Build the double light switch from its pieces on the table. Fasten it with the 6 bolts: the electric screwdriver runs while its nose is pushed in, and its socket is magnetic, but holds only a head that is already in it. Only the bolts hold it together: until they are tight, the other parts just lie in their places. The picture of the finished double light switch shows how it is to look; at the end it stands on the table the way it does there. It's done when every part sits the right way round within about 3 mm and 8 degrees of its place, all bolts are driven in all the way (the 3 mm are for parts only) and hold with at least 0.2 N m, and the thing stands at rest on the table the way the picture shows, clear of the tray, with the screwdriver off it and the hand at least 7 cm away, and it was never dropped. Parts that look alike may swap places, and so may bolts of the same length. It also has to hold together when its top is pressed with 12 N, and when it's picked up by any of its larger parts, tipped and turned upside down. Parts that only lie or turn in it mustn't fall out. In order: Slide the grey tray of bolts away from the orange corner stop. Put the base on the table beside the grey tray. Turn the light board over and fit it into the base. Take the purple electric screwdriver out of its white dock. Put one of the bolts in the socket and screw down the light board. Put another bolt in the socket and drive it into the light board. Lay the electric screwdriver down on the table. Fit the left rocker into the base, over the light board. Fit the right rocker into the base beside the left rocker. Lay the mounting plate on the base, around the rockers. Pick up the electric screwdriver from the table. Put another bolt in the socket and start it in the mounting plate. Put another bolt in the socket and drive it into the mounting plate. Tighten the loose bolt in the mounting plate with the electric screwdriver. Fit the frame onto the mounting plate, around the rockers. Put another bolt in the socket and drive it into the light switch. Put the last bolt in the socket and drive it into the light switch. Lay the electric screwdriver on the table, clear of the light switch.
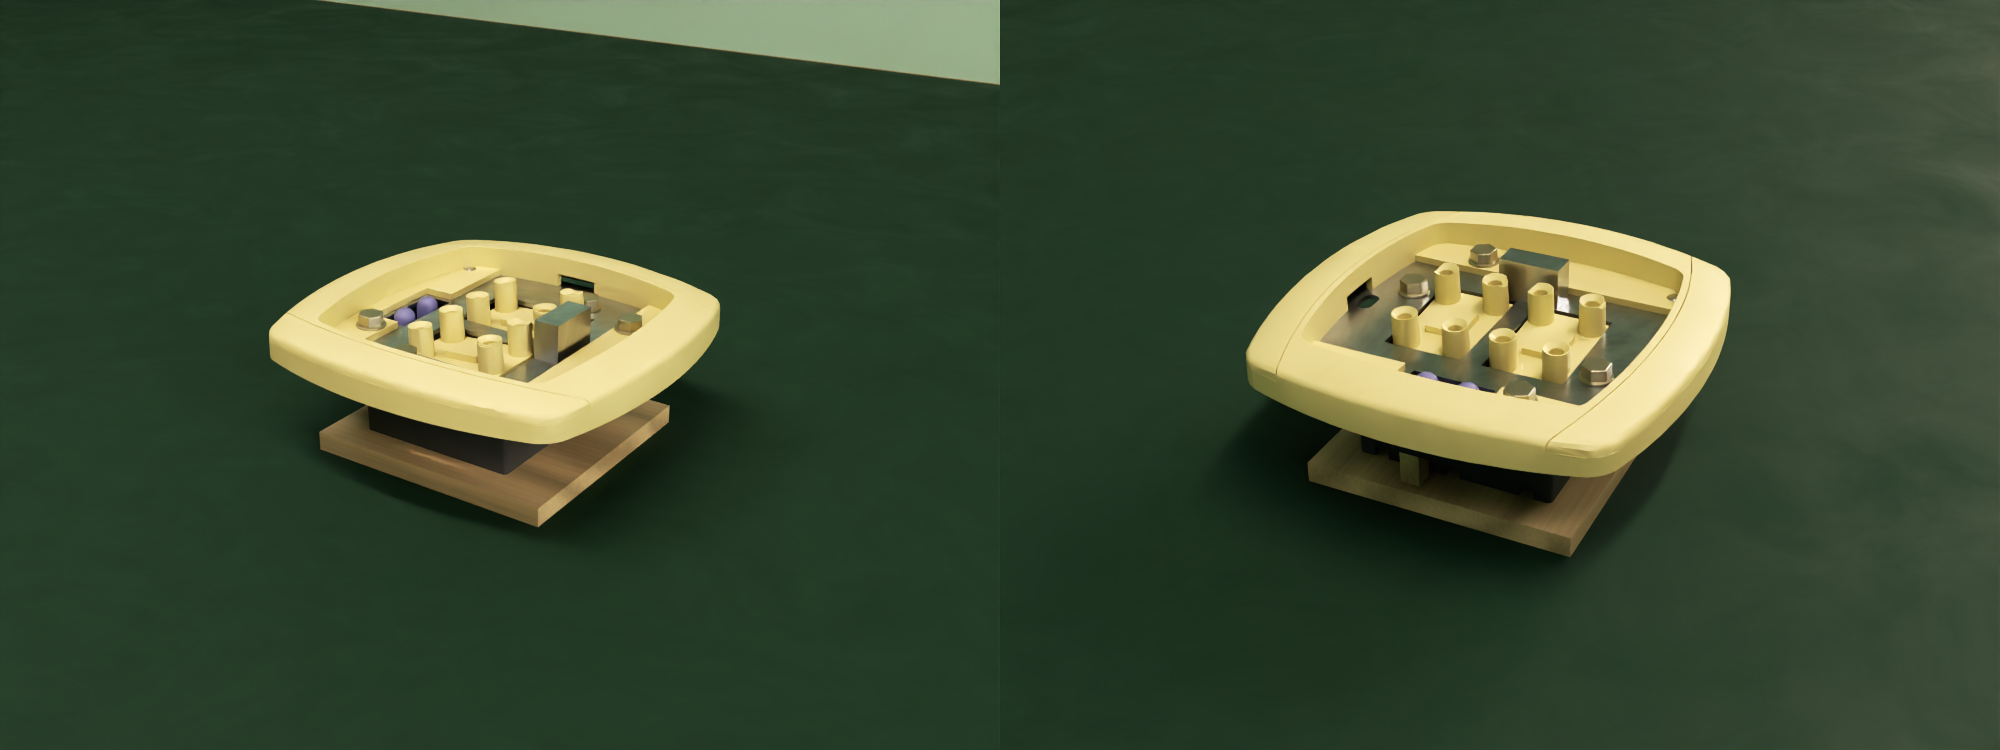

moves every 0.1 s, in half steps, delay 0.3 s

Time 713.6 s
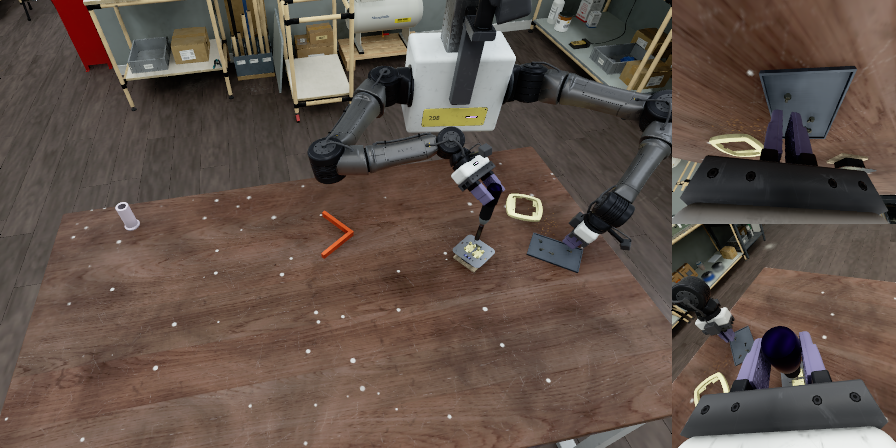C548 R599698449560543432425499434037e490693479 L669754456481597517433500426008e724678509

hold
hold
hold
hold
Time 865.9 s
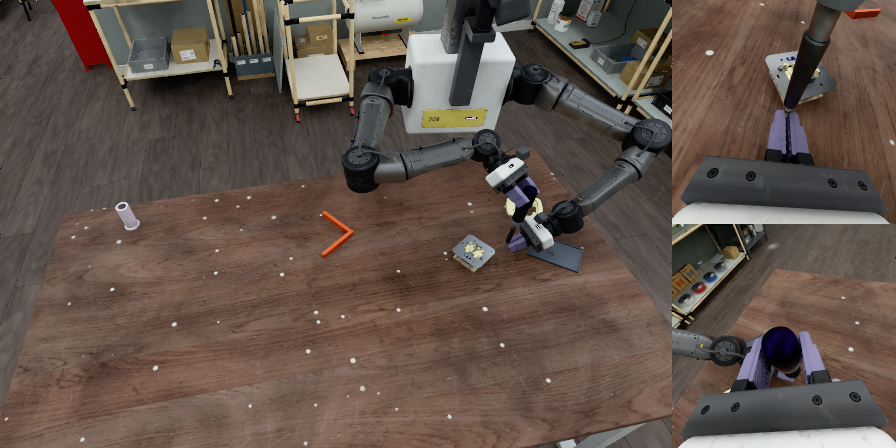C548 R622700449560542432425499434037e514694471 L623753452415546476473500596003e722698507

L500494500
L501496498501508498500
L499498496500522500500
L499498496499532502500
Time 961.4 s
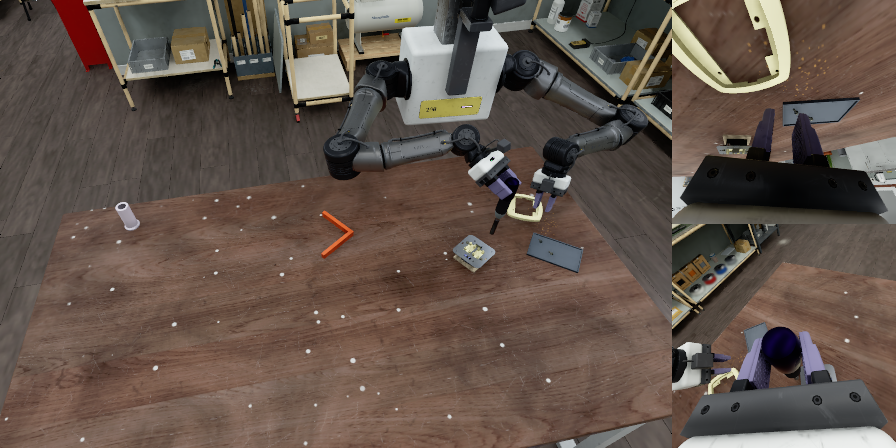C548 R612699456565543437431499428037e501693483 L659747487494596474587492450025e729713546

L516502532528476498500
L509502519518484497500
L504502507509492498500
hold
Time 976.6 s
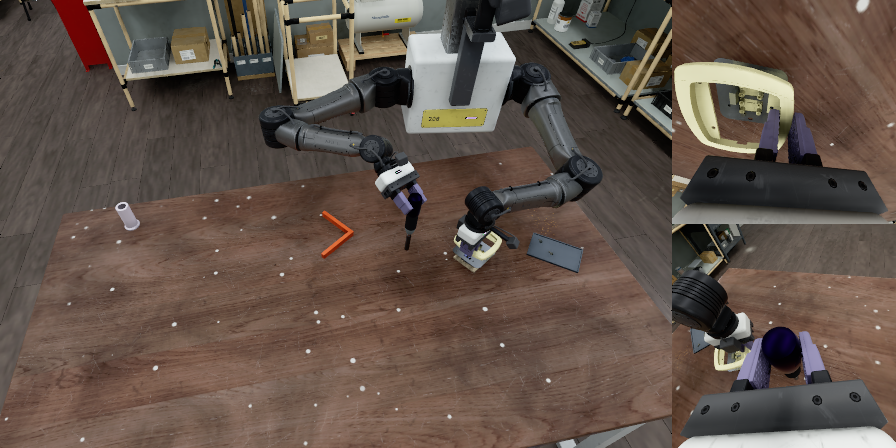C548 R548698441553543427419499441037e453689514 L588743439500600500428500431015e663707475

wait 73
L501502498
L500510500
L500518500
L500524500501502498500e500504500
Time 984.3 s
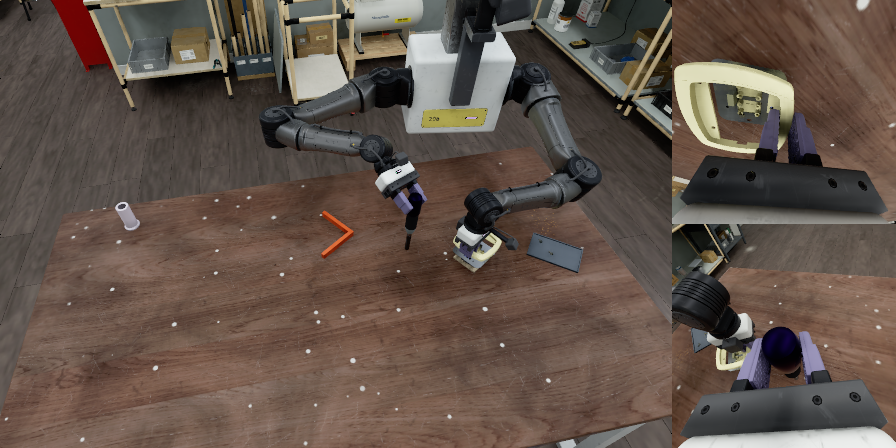C548 R548698441553543427419499441037e453689514 L588744439500600500428500431015e663707475

L500526500
L500524500
L500520500
L498520499
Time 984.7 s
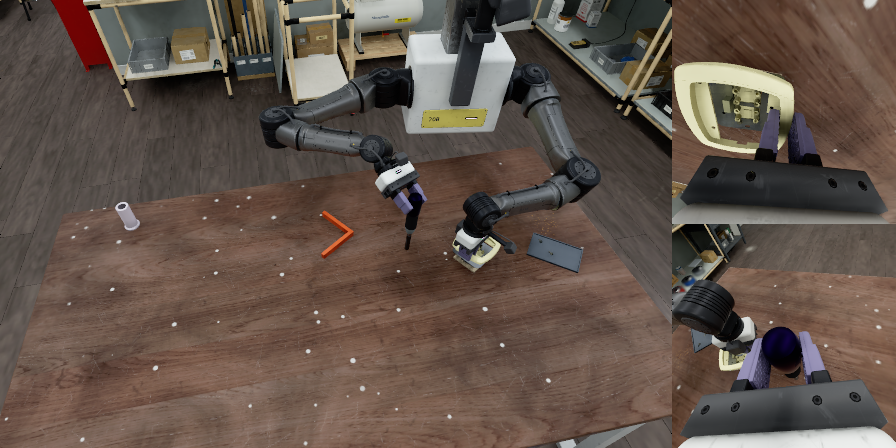C548 R548698441553543427419499441037e453690514 L588749439501600500427501431015e663709475

L498516499
L498512499
L501508498
L501506498
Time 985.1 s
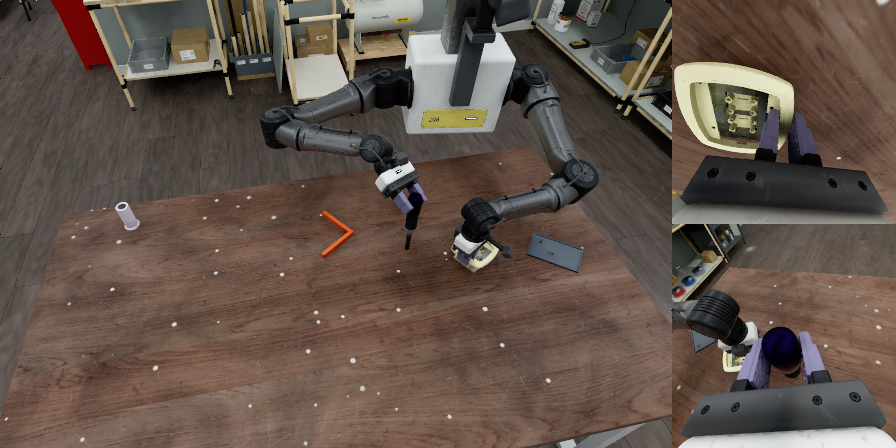C548 R548698441553543427419499441037e453690514 L588753439501600500427501431015e662711476

hold
L500502500
hold
hold
hold
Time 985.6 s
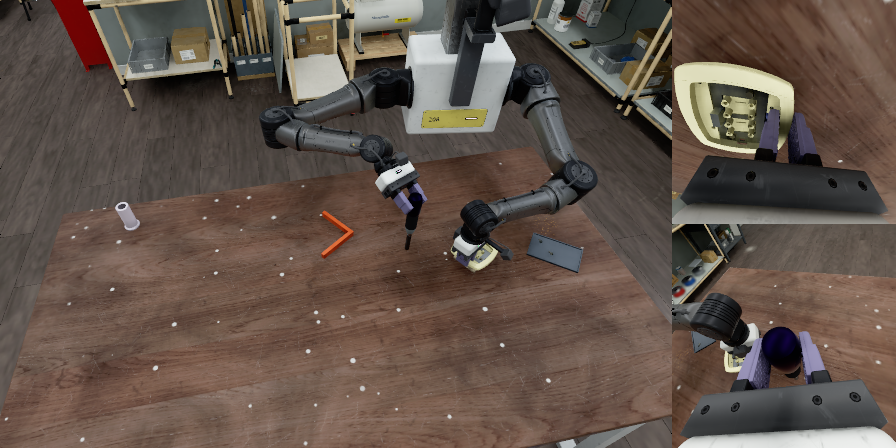C548 R548698441553543427419499441037e453690514 L588754439501600501427501431015e662712476

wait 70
L501498498
L500496500
L498496501498498501500
L499500502
L499504502
L500504500
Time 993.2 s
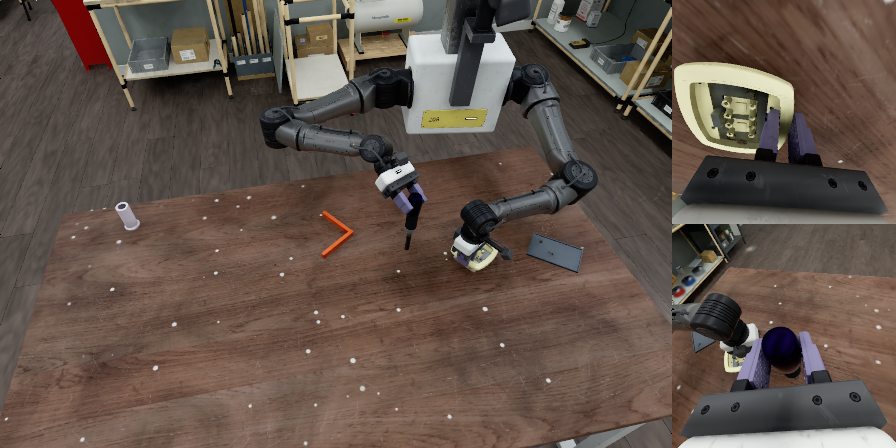C548 R548698441553543427419499441037e453690514 L588754440501600500427500431015e663712476

hold
hold
L498502499
L499502498
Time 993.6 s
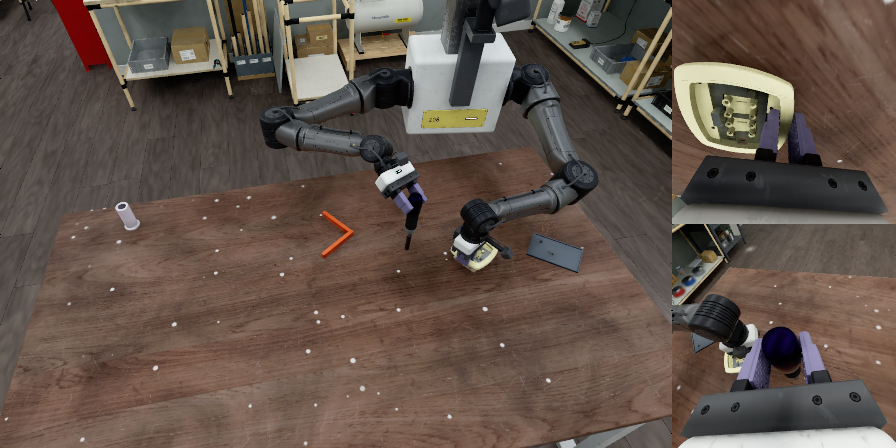C548 R548698441553543427419499441037e453690514 L588754440501600499428500431015e663712476

hold
hold
hold
hold
L498502499
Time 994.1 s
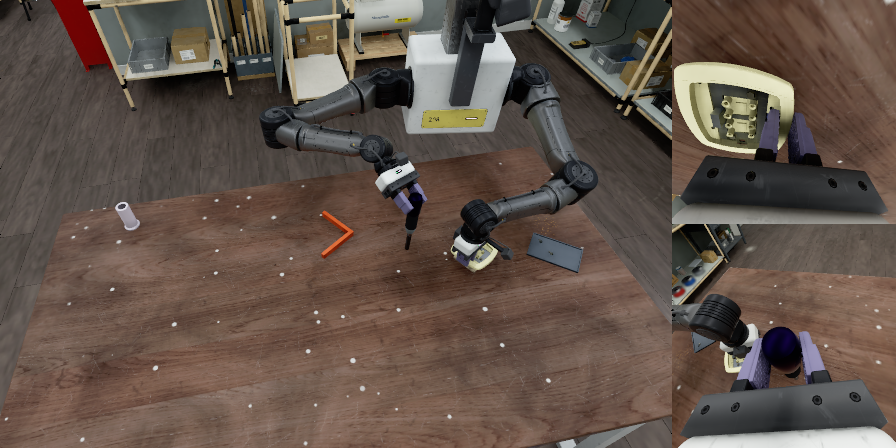C548 R548698441553543427419499441037e453690514 L588754440500600500428500431015e663712476

hold
hold
L498504499
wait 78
L498502499
L498500499
L498498499
L499498498
hold
L499500498
L499502498
hold
L498502499
hold
L499502502
hold
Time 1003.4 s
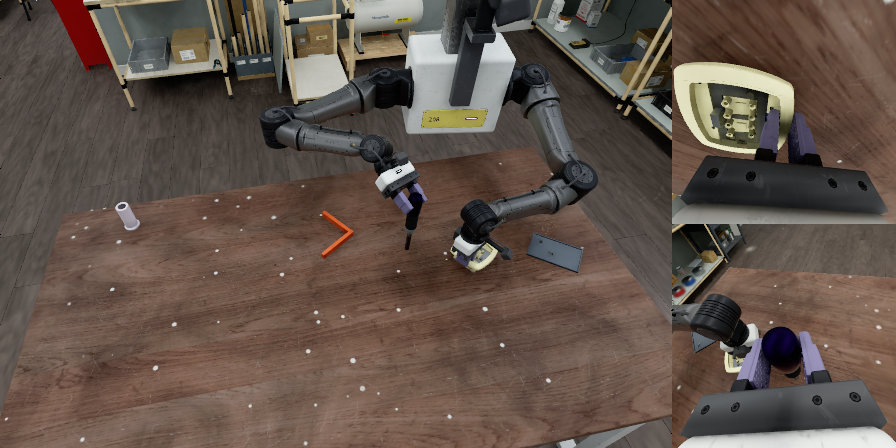C548 R548698441553543427419499441037e453690514 L588754439500600500428500431015e662712476

hold
hold
hold
L498502499
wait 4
L498504499
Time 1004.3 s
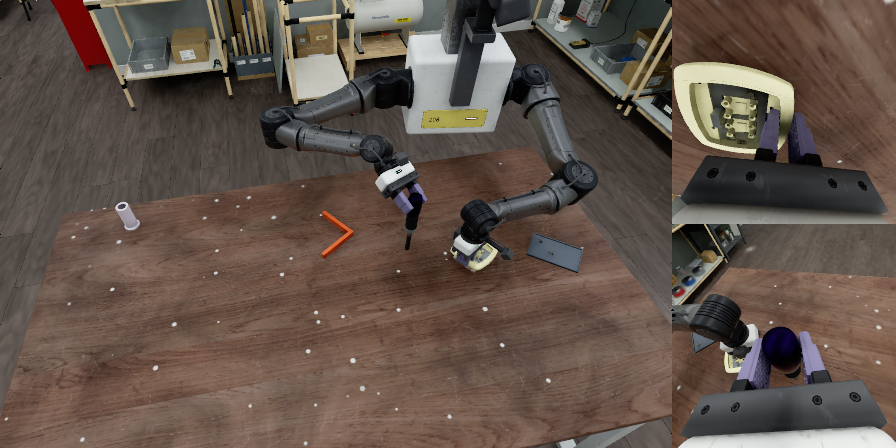C548 R548698441553543427419499441037e453690514 L588754439500600500428500431015e662712476

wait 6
L498500499
L498494499
L498486499
L501480498
L501476496
L501474496
L501474498
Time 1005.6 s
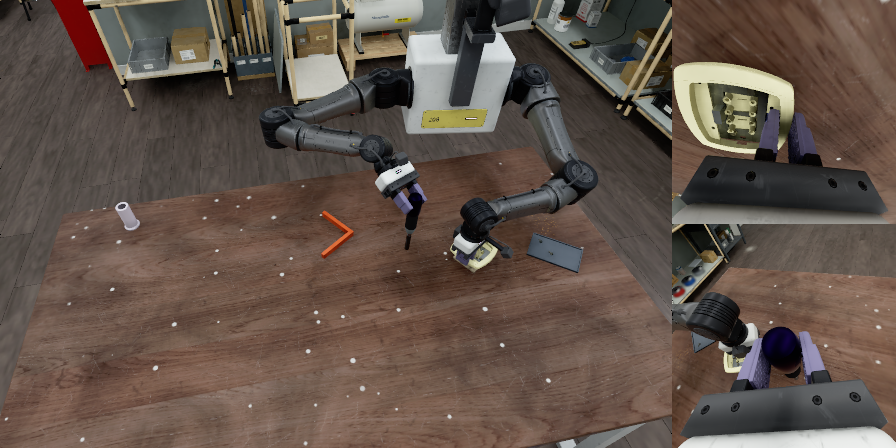C548 R547698441553543427419499441037e453690514 L587752440500600499428500431015e663711476

L500476500
L500480500
L500484500
L501490498
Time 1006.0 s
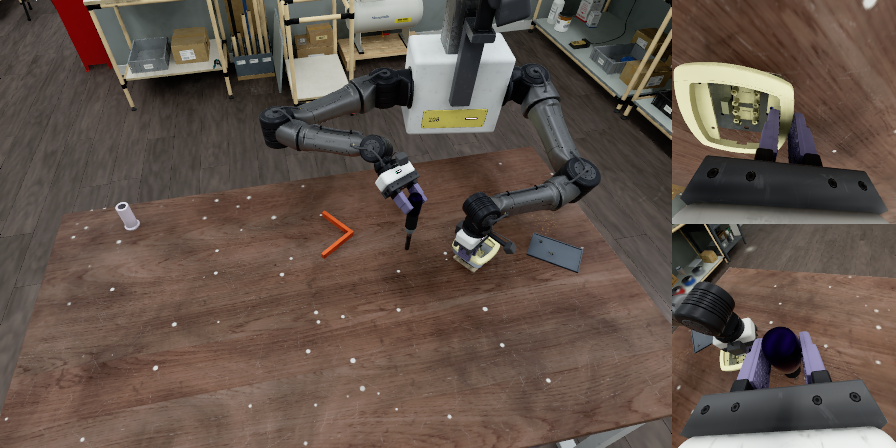C548 R548698441553543427419499441037e453690514 L588747439500600499428500431015e663708475

hold
hold
hold
hold
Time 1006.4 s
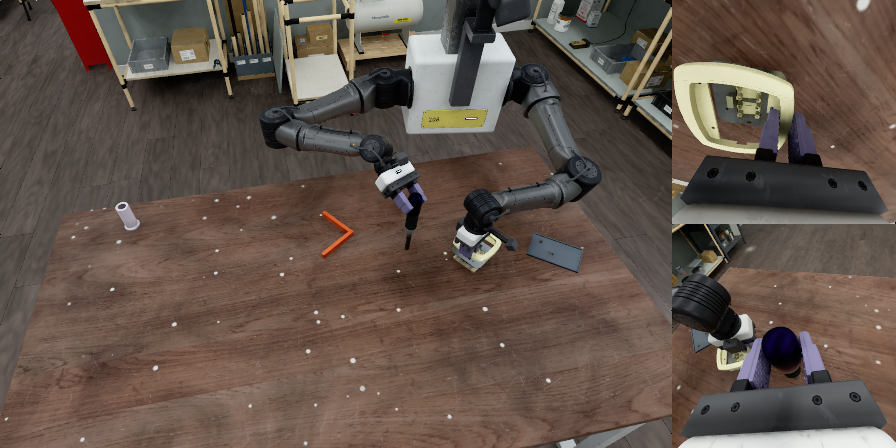C548 R548698441553543427419499441037e453690514 L588744439500600499428500431015e663707475

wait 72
L500504500
L500510500
L499516502
L499522502
L500524500
L500522500
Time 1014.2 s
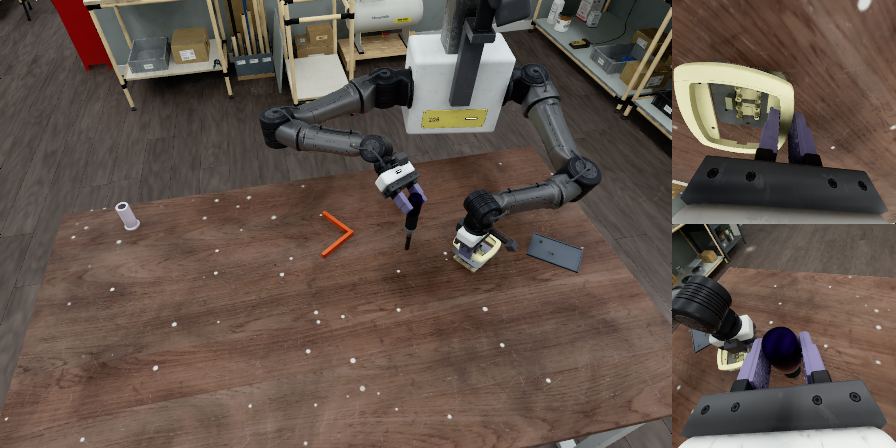C548 R548698441553543427419499441037e453690514 L588746439500600499428500431015e663708475

L500518500
L500516500
L500514500
L499510502
